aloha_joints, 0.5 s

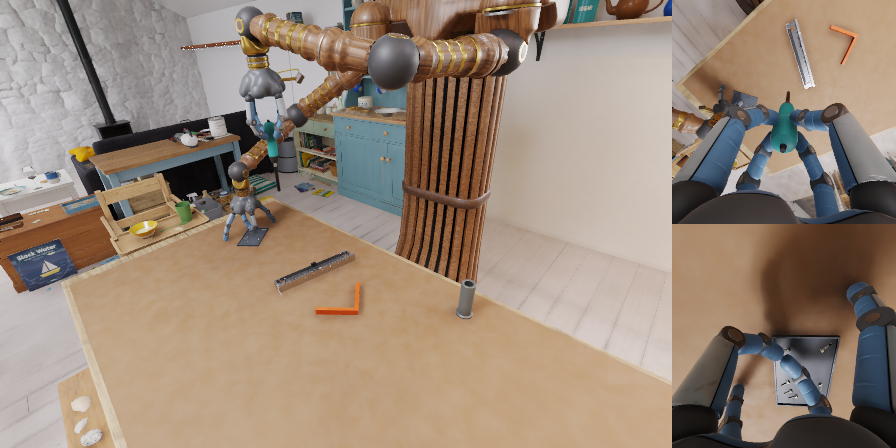R joints 80 61 -108 86 56 -74 -66, 567 -576 15, -2 -8 -100, 14 99 -8, 1, tips 0 -14 161, 116 0 177, 0 6 159, -116 0 177. L joints -1 91 -76 84 91 -102 6, 605 -215 506, -3 -4 -100, -19 98 -3, 29, tips 0 25 178, 23 0 178, -1 -23 178, -26 1 177. Torso joints 454. Base. Camera 1161 658 737, -59 -65 -49, -71 70 -7
[-0.015, 1.589, -1.321, 1.460, 1.588, -1.787, 0.105, 0.15, 0.000, 0.025, 0.178, 0.023, 0.000, 0.178, -0.001, -0.023, 0.178, -0.026, 0.001, 0.177, 1.405, 1.067, -1.884, 1.505, 0.980, -1.297, -1.149, 0.01, 0.000, -0.014, 0.161, 0.116, 0.000, 0.177, 0.000, 0.006, 0.159, -0.116, 0.000, 0.177, 0.454, 0.000, 0.000, 0.000]

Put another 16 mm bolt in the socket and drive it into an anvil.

[-0.019, 1.590, -1.321, 1.450, 1.588, -1.787, 0.100, 0.07, -0.001, -0.006, 0.158, -0.017, 0.000, 0.150, 0.000, 0.019, 0.147, 0.018, 0.000, 0.144, 1.395, 1.051, -1.887, 1.473, 0.972, -1.278, -1.161, 0.01, 0.000, -0.015, 0.161, 0.125, 0.000, 0.172, 0.000, 0.004, 0.161, -0.125, 0.000, 0.172, 0.453, 0.000, 0.000, 0.000]
